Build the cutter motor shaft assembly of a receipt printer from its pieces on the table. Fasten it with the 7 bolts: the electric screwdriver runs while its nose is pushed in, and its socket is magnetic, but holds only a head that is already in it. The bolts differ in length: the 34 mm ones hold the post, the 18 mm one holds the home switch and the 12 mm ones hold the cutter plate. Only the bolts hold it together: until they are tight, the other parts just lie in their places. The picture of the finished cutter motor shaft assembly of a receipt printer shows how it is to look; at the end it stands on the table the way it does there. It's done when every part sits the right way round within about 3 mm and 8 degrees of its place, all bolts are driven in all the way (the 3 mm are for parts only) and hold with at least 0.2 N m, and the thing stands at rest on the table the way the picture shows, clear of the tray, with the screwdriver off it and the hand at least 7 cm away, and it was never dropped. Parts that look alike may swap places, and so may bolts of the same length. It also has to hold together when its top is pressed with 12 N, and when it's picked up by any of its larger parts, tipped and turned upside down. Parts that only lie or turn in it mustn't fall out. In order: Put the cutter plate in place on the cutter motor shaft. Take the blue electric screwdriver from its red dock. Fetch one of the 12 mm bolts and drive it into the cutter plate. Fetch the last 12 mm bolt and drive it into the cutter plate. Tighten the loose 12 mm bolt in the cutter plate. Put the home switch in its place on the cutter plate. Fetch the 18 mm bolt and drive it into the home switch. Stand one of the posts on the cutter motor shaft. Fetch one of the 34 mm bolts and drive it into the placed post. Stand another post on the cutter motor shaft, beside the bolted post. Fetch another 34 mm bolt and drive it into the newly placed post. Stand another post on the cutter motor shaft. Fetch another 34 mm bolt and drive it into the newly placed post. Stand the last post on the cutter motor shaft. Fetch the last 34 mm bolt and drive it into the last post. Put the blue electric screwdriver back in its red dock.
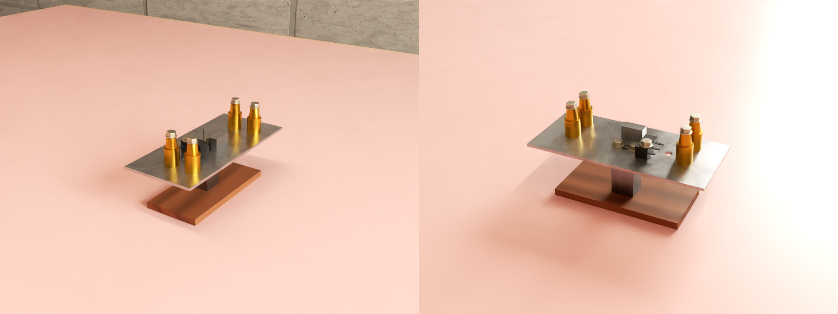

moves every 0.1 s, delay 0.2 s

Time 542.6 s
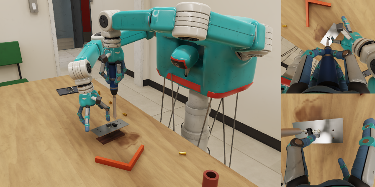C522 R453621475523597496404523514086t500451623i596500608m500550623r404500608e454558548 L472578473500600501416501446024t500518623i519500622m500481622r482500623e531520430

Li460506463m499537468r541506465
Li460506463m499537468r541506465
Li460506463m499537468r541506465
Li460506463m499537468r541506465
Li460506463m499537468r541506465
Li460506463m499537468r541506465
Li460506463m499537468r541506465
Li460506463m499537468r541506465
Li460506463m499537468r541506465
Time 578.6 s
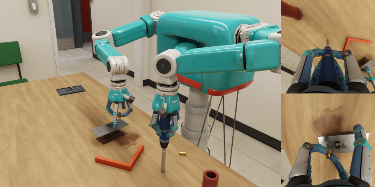C522 R476619479501600500401501516008t500489611i581500619m500510610r419500619e455557547 L515599419499600500416500445023t500517623i519500622m500481622r482500623e582531393

R501510501 Li460501466m499540466r541501463
R501506500 Li460501466m499540466r541501463
R500502499 Li460501466m499540466r541501463
R500500500 Li460501466m499540466r541501463
Li460501466m499540466r541501463
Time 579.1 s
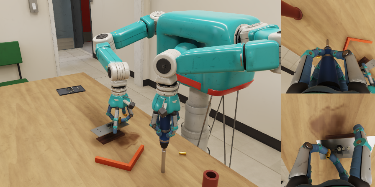C522 R476625479500600500401500516008t500489611i581500619m500510610r419500619e456561547 L515599419500600500416500445023t500517623i519500622m500481622r482500623e582531393

R501499501 Li460501466m499540466r541501463
Li460501466m499540466r541501463
Li460501466m499540466r541501463
R500499500 Li460501466m499540466r541501463
Li460501466m499540466r541501463
R501499500m500497498 Li460501466m499540466r541501463
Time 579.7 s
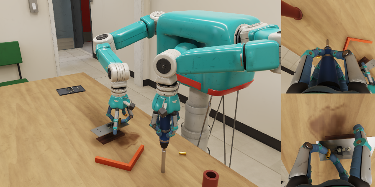C522 R476626479500600500401500516008t500489611i581500619m500510610r419500619e456561547 L515599419499600500416500445023t500517623i519500622m500481622r482500623e582531393

Rt500501499m500499499 Li460501466m499540466r541501463
Rt500499500m500501500 Li460501466m499540466r541501463
Rt500498500m500502500 Li460501466m499540466r541501463
Rt500496500m500503500 Li460501466m499540466r541501463
Rt500496500m500503500 Li460501466m499540466r541501463
